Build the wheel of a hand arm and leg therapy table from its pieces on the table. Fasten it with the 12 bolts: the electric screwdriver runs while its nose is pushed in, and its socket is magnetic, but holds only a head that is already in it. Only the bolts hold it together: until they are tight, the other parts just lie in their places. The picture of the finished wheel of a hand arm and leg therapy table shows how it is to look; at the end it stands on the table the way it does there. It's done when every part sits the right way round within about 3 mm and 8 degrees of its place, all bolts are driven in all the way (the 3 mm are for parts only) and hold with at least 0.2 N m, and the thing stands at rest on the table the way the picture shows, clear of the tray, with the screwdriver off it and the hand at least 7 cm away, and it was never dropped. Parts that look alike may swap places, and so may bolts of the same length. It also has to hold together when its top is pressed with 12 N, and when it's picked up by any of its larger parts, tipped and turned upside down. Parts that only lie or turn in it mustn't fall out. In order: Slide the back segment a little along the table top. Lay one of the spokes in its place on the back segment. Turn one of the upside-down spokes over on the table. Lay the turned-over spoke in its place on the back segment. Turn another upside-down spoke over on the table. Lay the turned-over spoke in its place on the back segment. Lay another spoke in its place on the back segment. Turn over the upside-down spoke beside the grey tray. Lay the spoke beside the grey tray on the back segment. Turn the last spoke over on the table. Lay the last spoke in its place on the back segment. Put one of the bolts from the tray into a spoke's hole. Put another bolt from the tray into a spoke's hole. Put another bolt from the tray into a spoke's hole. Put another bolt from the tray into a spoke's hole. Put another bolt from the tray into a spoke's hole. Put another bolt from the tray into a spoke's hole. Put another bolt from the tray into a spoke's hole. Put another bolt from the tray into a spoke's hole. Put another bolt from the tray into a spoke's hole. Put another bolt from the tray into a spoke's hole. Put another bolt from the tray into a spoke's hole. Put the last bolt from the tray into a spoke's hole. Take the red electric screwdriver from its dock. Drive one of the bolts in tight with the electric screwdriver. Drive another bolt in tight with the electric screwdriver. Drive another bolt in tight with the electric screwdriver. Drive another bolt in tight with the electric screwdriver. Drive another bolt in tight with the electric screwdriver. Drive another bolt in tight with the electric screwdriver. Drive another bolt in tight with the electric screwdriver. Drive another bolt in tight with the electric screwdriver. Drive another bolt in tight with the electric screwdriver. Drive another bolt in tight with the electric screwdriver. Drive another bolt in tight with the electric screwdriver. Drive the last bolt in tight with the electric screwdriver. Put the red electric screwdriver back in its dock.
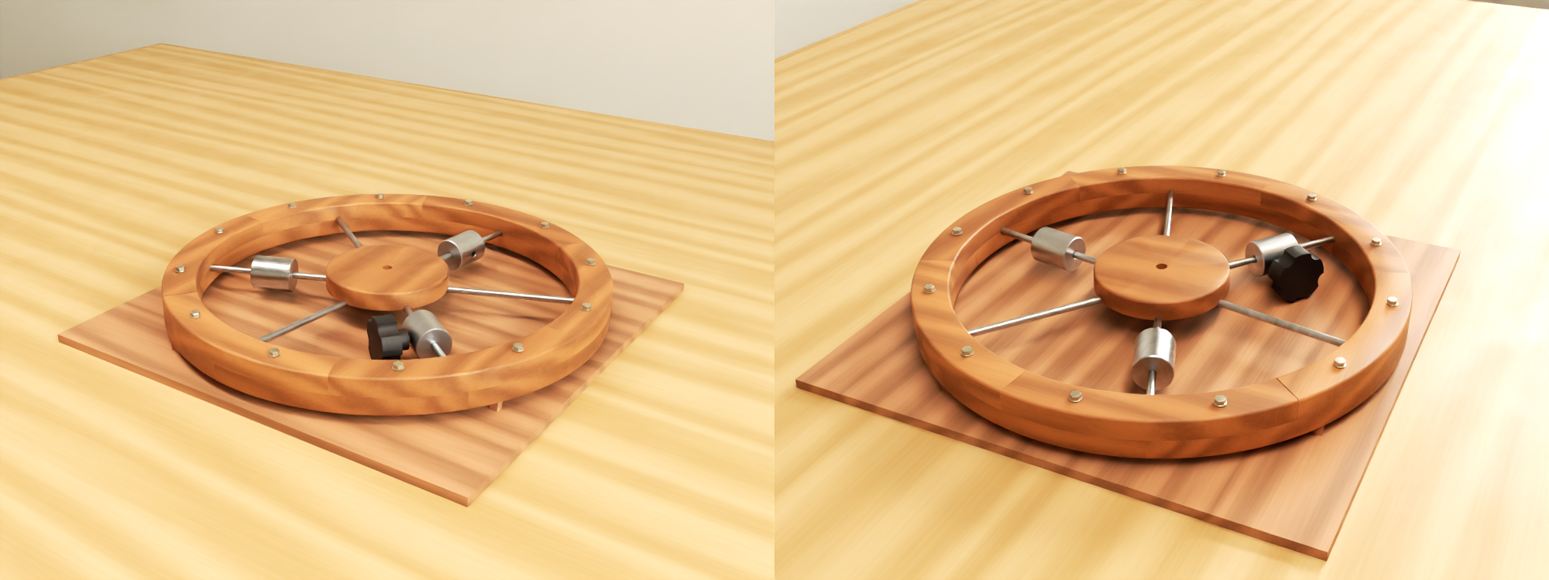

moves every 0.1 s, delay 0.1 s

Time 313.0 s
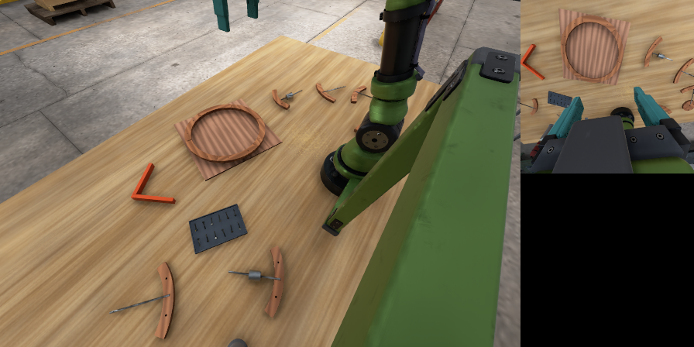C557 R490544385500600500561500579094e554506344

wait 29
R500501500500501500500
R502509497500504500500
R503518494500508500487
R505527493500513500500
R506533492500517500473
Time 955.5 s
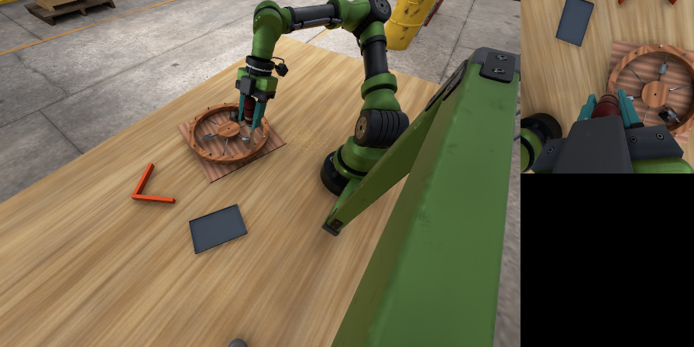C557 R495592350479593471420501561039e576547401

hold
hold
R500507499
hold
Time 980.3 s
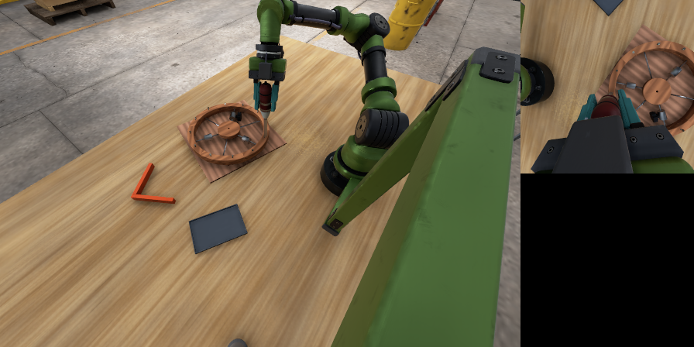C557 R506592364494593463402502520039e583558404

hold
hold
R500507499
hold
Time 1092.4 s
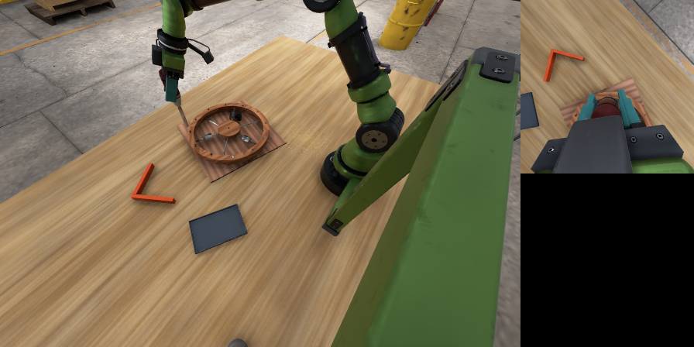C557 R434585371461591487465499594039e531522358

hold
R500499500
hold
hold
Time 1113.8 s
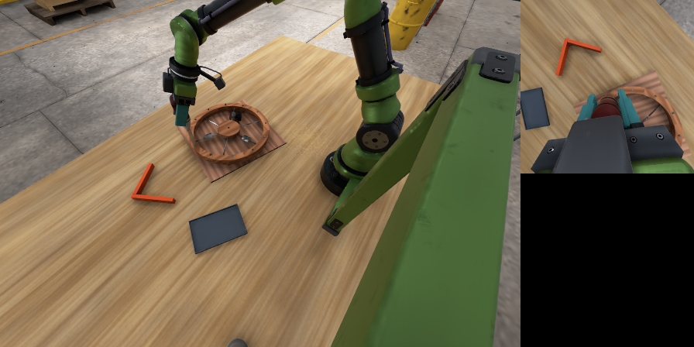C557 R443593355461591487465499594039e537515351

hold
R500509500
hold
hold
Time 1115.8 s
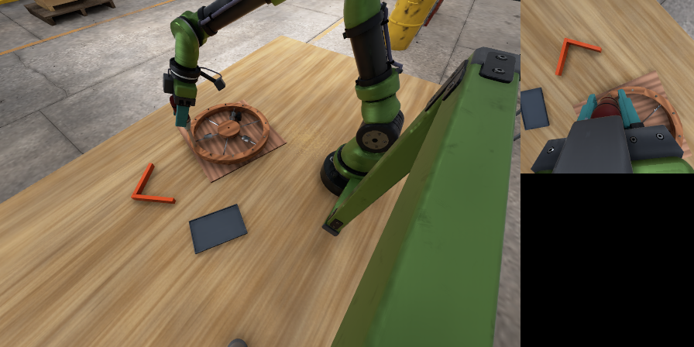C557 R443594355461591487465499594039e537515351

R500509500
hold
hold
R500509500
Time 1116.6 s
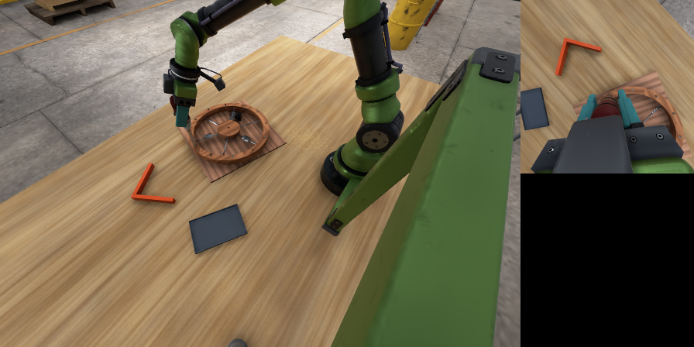C557 R443594355461591487465499594039e537515351

hold
R500509500
hold
hold
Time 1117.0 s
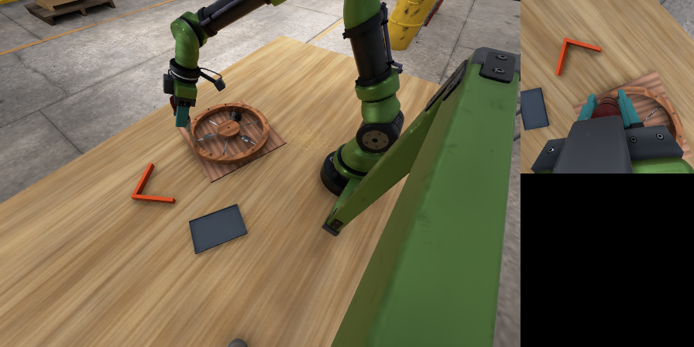C557 R443594355461591487464499593039e537515351

R500510500
hold
R500509500
hold
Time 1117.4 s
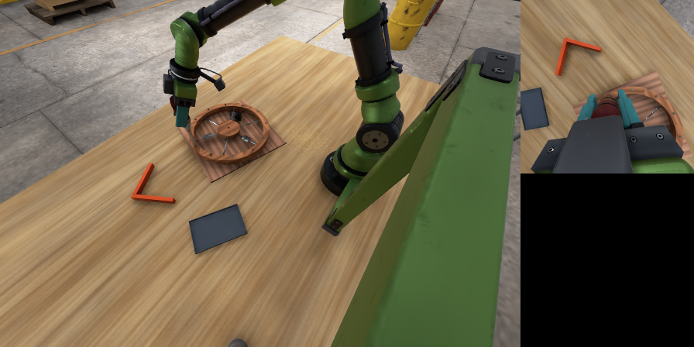C557 R443594355461591487465499594039e537515351

hold
hold
hold
hold
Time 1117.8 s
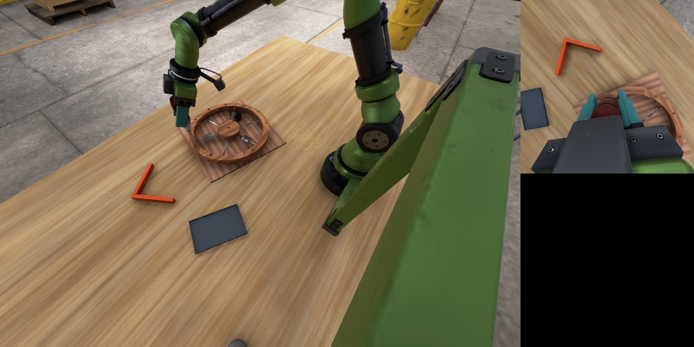C557 R443594355461591487465499594039e537515351

hold
hold
hold
hold
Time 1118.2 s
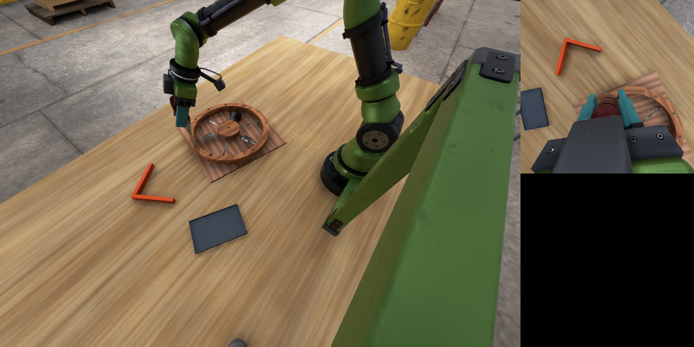C557 R443594355461591487465499594039e537515351

R501510500
hold
hold
R500510500
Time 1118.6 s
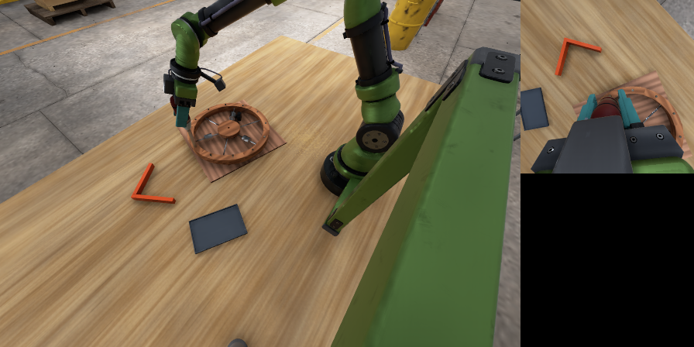C557 R443594355461591487465499594039e537515351

hold
hold
hold
hold
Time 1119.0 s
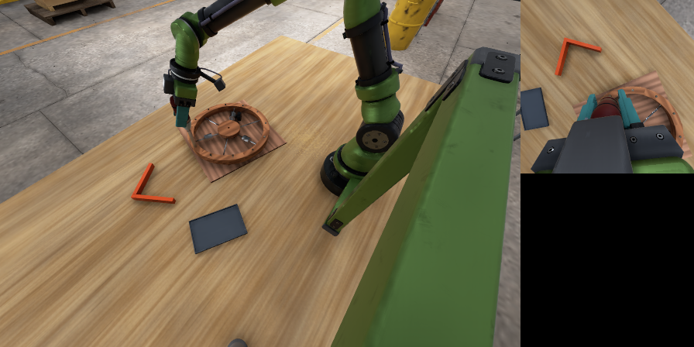C557 R443594355461591487465499594039e537515351

hold
hold
hold
hold
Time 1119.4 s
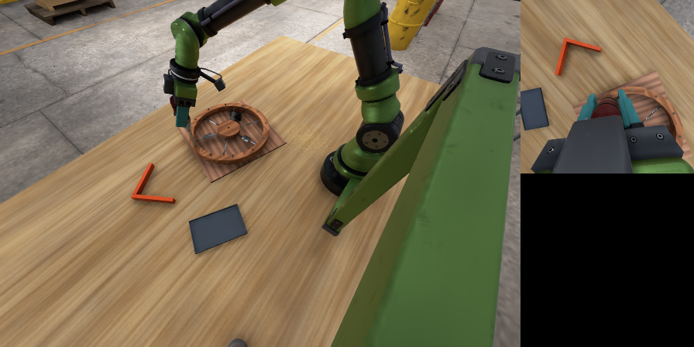C557 R443594355461591487465499594039e537515351

hold
hold
hold
hold
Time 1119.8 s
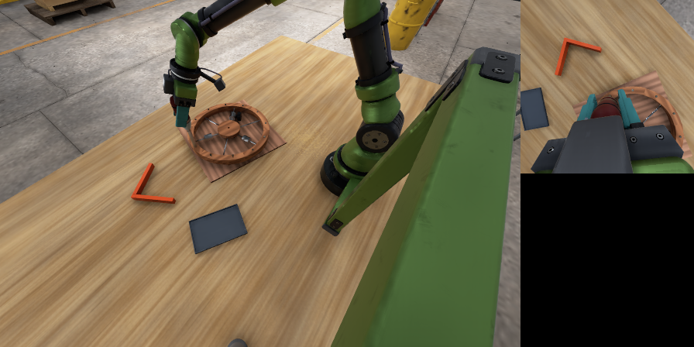C557 R443594355461591487465499594039e537515351

hold
hold
hold
hold
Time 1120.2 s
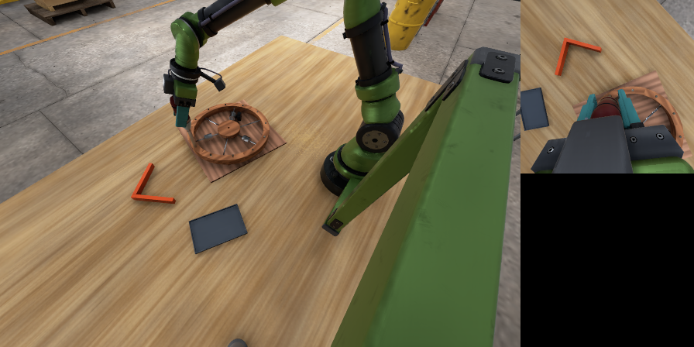C557 R443594355461591487465499594039e537515351

hold
hold
hold
hold
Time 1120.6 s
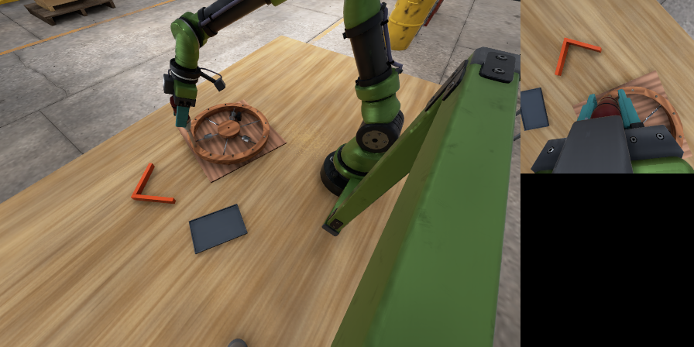C557 R443594355461591487465499594039e537515351

hold
hold
hold
hold
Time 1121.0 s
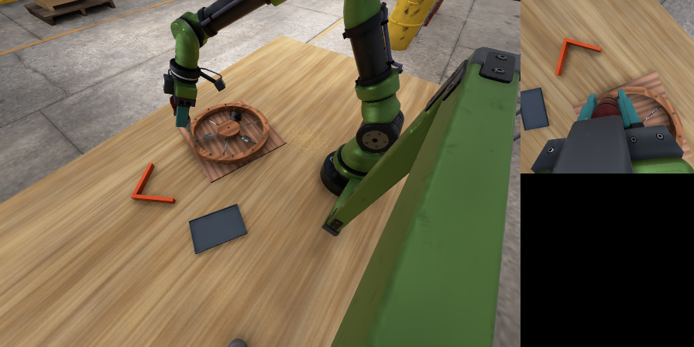C557 R443594355461591487465499594039e537515351

hold
hold
hold
hold
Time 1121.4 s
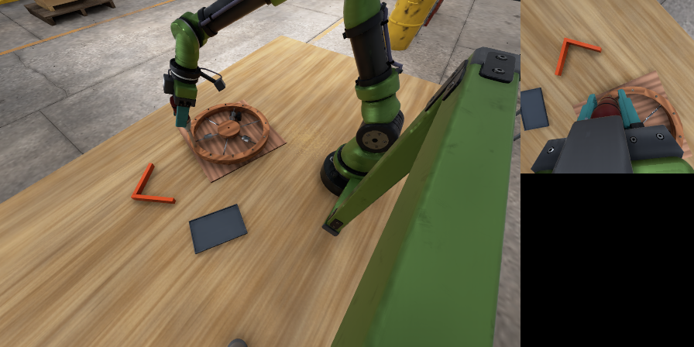C557 R443594355461591487465499594039e537515351

hold
hold
R500506500
R501500500
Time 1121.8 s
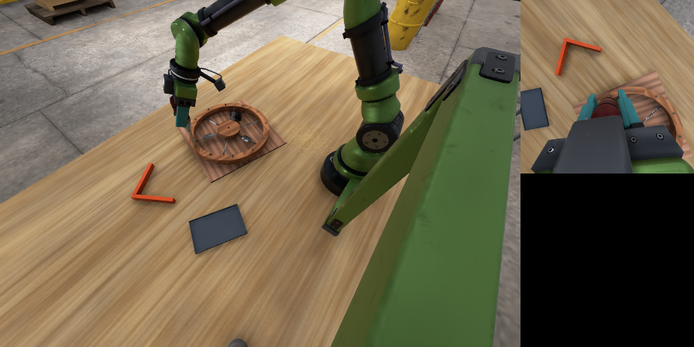C557 R443594355461591487465499594039e537515351

R500494499
R500491500
R501486499
R503482498
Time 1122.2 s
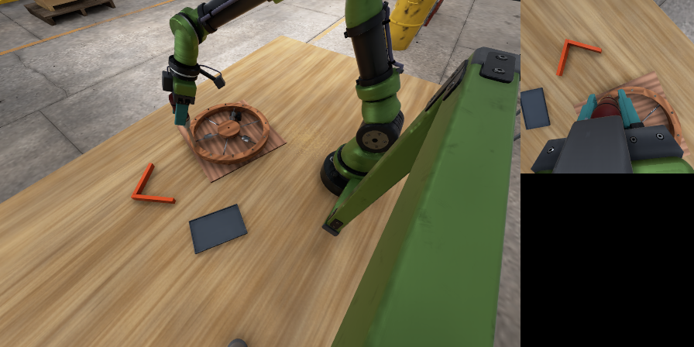C557 R443590354461591487465499594039e538514350

R510485493
R519490486
R525494481
R527495481
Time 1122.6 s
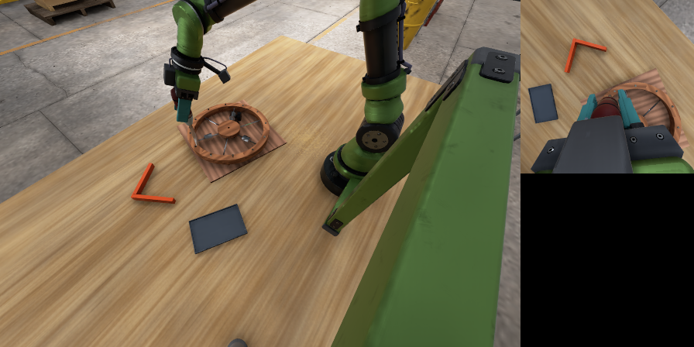C557 R450586349460591487465498594039e546509346

R523497484
R516499489
R509500494
hold
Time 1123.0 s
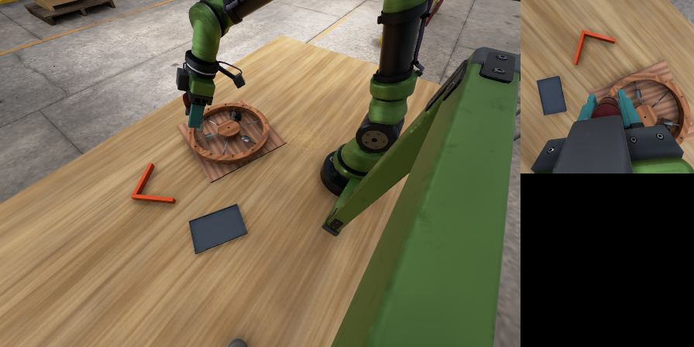C557 R457586344461591487465499594039e552506342

hold
hold
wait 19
R501501500
R502505500
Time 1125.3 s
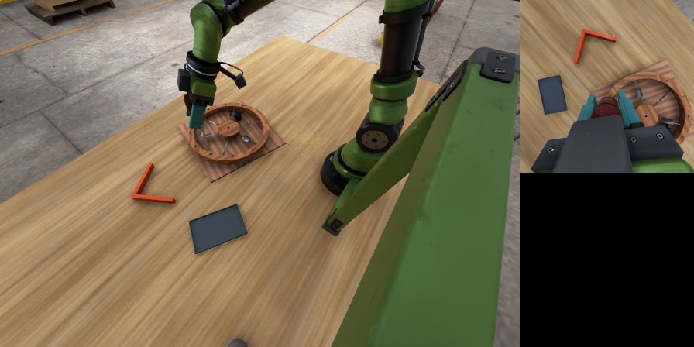C557 R458586344461591487465499594039e552506342

R502510501
R501512501
R501511500
R501509500
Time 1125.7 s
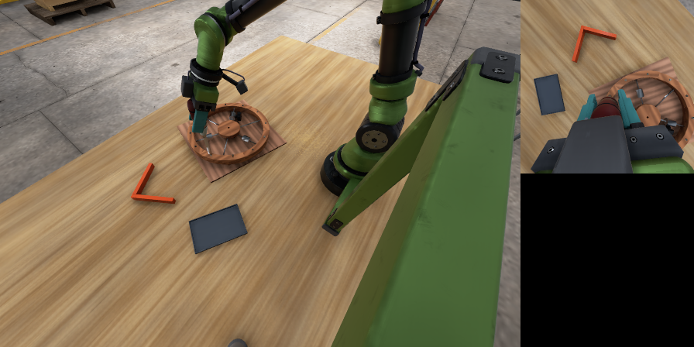C557 R458591344461591487465499594039e551506343

R500507500
R501508500
R500508500
R500508500
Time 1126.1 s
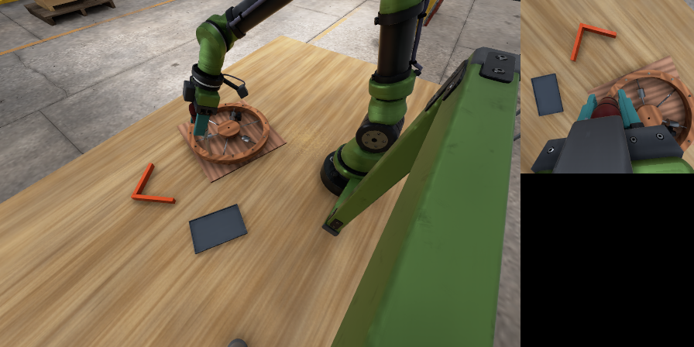C557 R458593344461591487465499594039e550507343

R500508500
hold
hold
R501508499
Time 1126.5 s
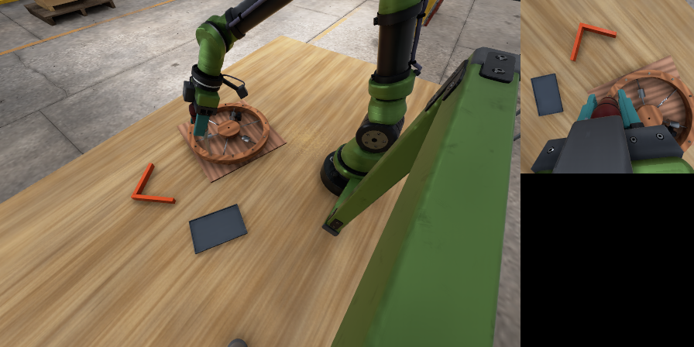C557 R458593344461591487465499594039e550507343

hold
hold
R500508500
hold
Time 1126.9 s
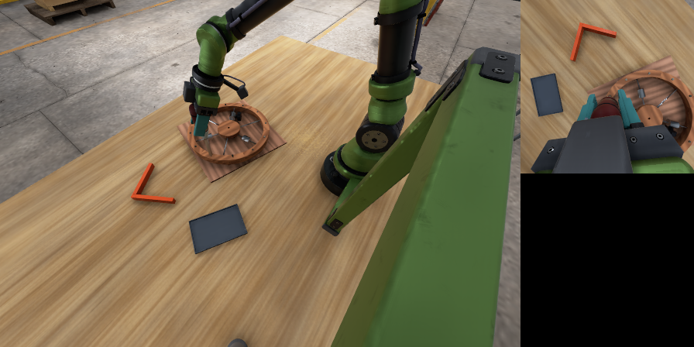C557 R458593344461591487465498594039e550507343

R500509500
hold
R500508499
hold
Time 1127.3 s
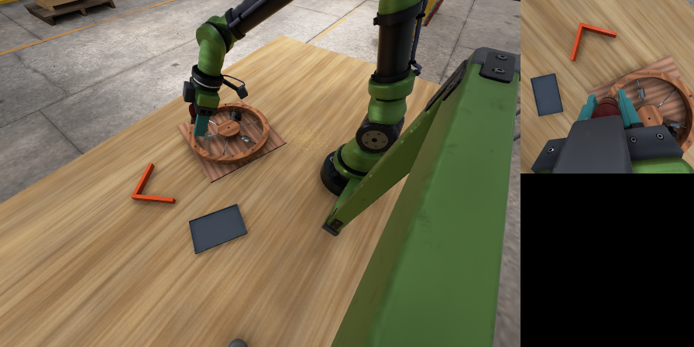C557 R458593344461591487465499594039e550507343

hold
hold
R500508500
hold
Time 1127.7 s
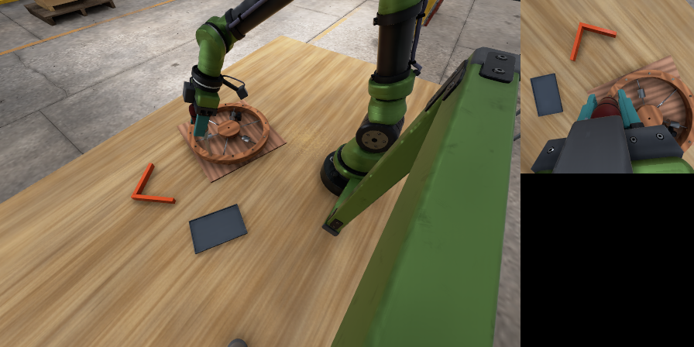C557 R458593344461591487465498594039e550507343

hold
R500508499
hold
hold
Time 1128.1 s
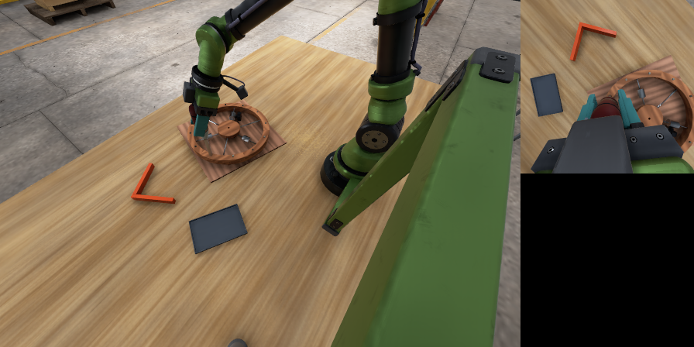C557 R458593344461591487465498594039e550507343

R500508500
hold
hold
R500508499
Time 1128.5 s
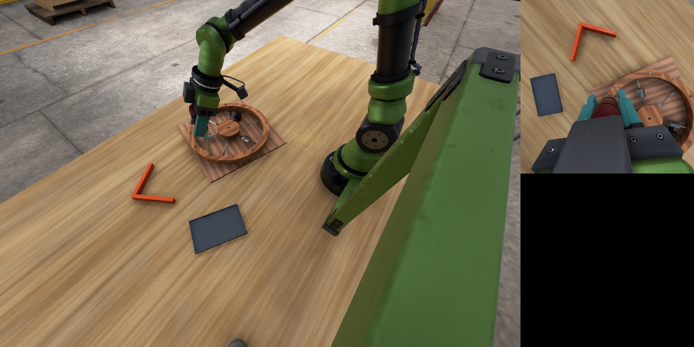C557 R458593344461591487465499594039e550507344

hold
hold
R501509500
hold
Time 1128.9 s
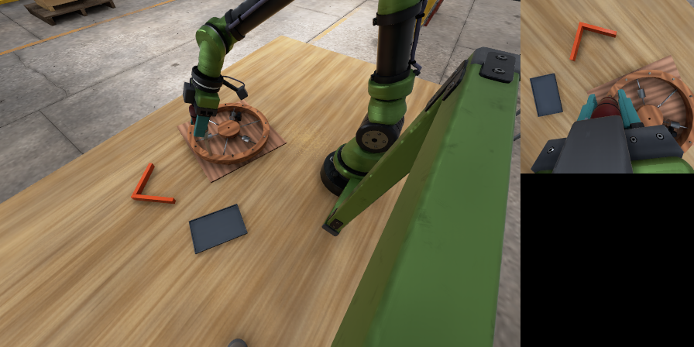C557 R458593344461591487465499594039e550507343

R500508500
R500508499
hold
hold
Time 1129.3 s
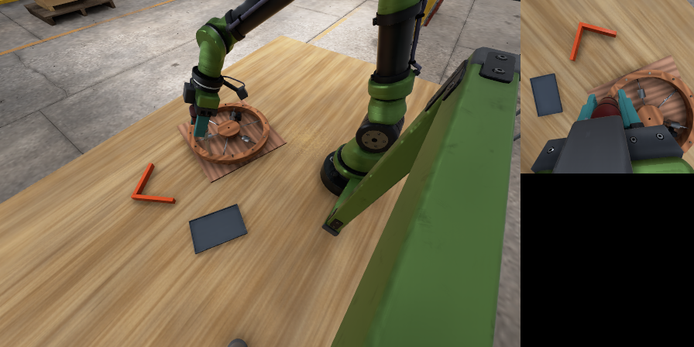C557 R458594344461591487465498594039e550507343

hold
hold
R500508500
hold
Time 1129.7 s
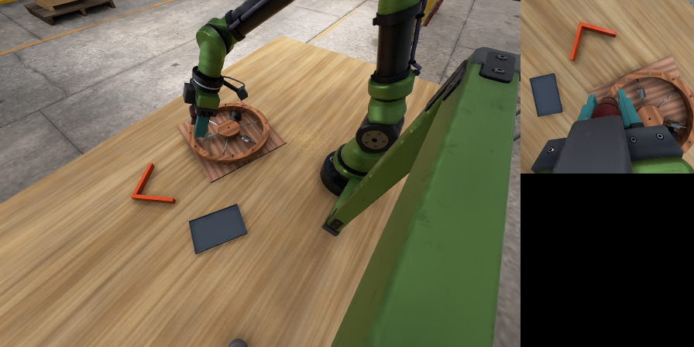C557 R458594344461591487465498594039e550507344

R500509500
hold
R501508499
hold
